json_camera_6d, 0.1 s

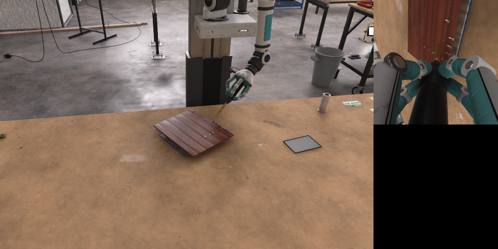R 222 -141 1462, -60 79 -7, 79 61 6, 26, tips 0 -22 145, 19 -6 144, 11 16 144, -13 18 145, -23 -7 145. Base. Camera 864, 0 -83 -56
{"arm": {"position": [0.222, -0.141, 1.462], "rotation": [-0.088, 0.016, 0.996, 0.791, 0.608, 0.060], "gripper": 0.026, "thumb": [0.000, -0.022, 0.145], "index": [0.019, -0.006, 0.144], "middle": [0.011, 0.016, 0.144], "ring": [-0.013, 0.018, 0.145], "little": [-0.023, -0.007, 0.145]}, "base": [0.000, 0.000, 0.000]}

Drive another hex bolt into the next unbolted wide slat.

{"arm": {"position": [0.232, -0.139, 1.479], "rotation": [-0.372, -0.161, 0.914, 0.668, 0.637, 0.385], "gripper": 0.012, "thumb": [-0.001, 0.001, 0.131], "index": [-0.003, -0.003, 0.132], "middle": [-0.007, -0.003, 0.128], "ring": [0.004, -0.008, 0.124], "little": [0.011, -0.001, 0.121]}, "base": [0.000, 0.000, 0.000]}
